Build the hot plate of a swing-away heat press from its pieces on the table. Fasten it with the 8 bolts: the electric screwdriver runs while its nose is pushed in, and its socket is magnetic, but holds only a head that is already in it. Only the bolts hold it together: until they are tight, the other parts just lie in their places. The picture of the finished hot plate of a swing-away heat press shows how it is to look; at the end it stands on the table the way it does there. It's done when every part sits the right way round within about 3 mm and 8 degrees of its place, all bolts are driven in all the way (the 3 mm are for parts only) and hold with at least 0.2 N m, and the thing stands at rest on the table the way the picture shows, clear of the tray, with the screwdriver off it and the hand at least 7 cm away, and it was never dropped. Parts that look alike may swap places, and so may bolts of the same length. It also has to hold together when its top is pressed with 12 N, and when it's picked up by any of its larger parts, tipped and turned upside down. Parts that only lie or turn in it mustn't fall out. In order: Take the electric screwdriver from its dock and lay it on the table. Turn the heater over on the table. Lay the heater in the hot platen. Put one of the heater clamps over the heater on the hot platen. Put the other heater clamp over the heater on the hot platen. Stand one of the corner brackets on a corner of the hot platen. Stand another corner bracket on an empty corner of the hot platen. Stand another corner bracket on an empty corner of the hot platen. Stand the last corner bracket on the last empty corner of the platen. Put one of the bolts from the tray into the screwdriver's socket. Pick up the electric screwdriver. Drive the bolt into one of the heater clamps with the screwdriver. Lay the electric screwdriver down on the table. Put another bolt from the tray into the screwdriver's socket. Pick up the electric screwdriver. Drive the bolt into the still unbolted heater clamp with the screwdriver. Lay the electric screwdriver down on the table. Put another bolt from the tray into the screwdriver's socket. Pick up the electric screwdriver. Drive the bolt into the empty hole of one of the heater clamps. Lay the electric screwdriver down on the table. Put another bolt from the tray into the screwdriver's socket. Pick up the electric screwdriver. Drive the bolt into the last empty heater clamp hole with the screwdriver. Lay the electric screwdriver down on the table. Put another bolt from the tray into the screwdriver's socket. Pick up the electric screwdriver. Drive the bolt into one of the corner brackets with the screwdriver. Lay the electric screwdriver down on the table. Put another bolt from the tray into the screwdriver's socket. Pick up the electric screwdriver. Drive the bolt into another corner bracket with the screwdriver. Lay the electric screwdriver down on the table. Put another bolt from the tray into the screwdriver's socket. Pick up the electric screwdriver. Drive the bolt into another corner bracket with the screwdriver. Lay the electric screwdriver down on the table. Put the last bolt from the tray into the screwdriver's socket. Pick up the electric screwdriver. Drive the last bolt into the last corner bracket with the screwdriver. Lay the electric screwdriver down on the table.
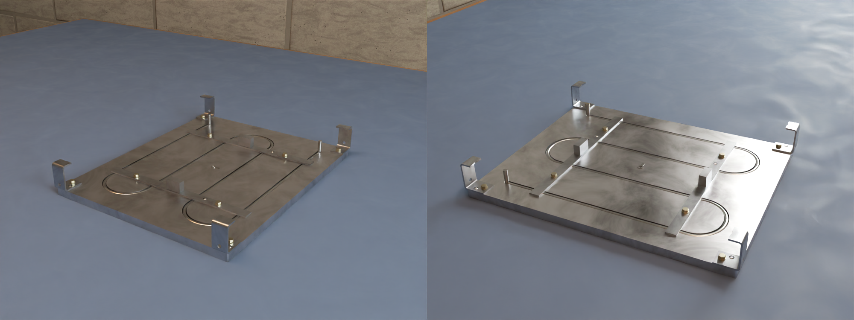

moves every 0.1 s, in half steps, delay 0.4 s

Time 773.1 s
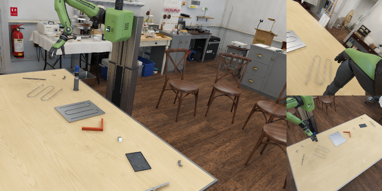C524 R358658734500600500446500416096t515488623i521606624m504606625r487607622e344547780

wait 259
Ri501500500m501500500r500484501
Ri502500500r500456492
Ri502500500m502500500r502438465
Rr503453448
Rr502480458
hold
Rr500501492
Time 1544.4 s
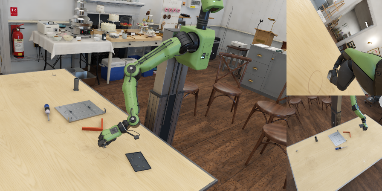C524 R473708539453587517430475433000t518539606i520550607m507545563r490543556e501620599

R500498500 B423500491
B425500491
B426501490
R498500502 B428501489
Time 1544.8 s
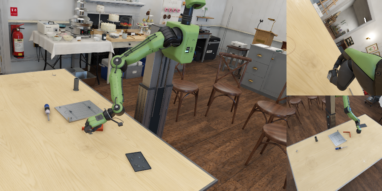C524 R449708568454587518428475435000t518539606i520550607m507545563r490543556e479620627

R500500502 B431501491
R504500499 B434500493
B436500493
R505498495 B440500492
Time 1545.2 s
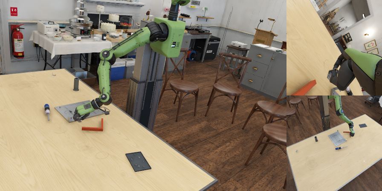C524 R427708596454587519426475437000t518539606i520550607m507545563r490543556e459620655

R500498500 B444501491
B448500493
R502500498 B451500495
R507498493 B456500495
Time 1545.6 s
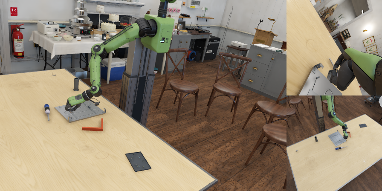C524 R409708622455587520425475439000t518539606i520550607m507545563r490543556e441620680

R505500497 B462500494
B467500495
R503500496 B471500496
R505498497 B477500496
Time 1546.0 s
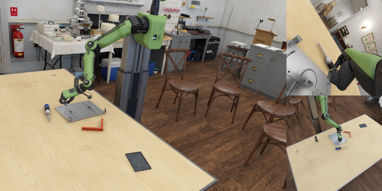C524 R394708643455587521424475440000t518539606i520550607m507545563r490543556e428620700

R505498497500498500500 B482500497
R505498497 B488500498
R505500495 B493500499
R505500495
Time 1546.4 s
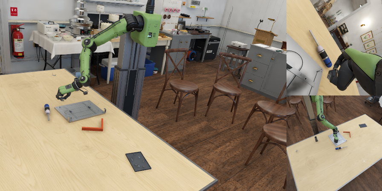C524 R385708657455587522423475441000t518539606i520550607m507545563r490543556e419620714

R505500493
hold
hold
hold
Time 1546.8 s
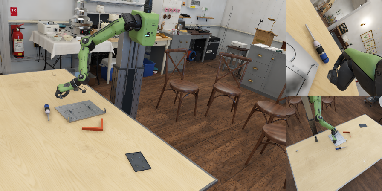C524 R382708662456587522423475441000t518539606i520550607m507545563r490543556e416620719

hold
hold
hold
hold
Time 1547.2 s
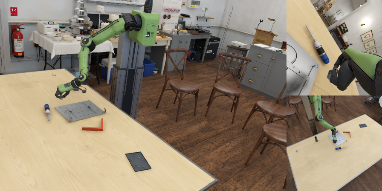C524 R382708661456587522423475441000t518539606i520550607m507545563r490543556e416621719

hold
hold
hold
hold
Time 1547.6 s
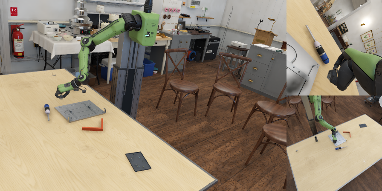C524 R382708661456587522423475441000t518539606i520550607m507545563r490543556e416621719

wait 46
R498502498500500500500
R494506489500500498500
R490510476502498498500
R486514463503496496500
R483520457503496494500
R482524460503496492500
R485526469503496492500
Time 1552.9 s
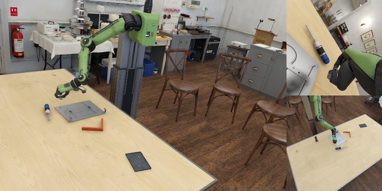C524 R382709660456587522423476441000t518539606i520550607m507545563r490543556e417621718

R489526482503498492500
R493524491501500494500
R500520500501500496500
R502512502500500498500
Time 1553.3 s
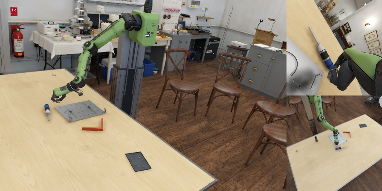C524 R378713652459588523423481439000t518539606i520550607m507545563r490543556e423626712

hold
R500500502500500500500
hold
hold
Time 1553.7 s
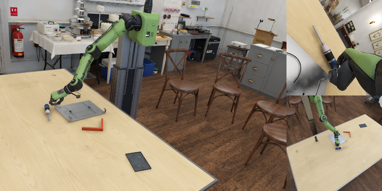C524 R377718650463590525423485438000t518539606i520550607m507545563r490543556e428630707

hold
hold
R500500500
hold
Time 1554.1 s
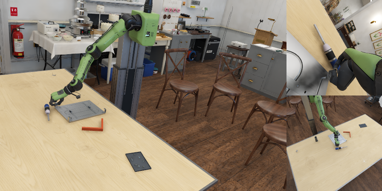C524 R377719650464590525423486438000t518539606i520550607m507545563r490543556e429630707

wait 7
R498502500500498500500
R496504499498498498500
R498506500
R498504502
hold
R500502500
hold
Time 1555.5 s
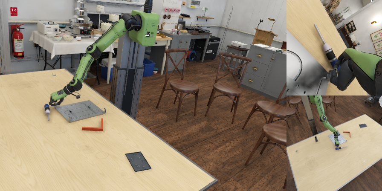C524 R376719650464590524423486437000t518539606i520550607m507545563r490543556e429631707

R502504500500500500500
hold
R502502500500500500500
R504500499i502491494
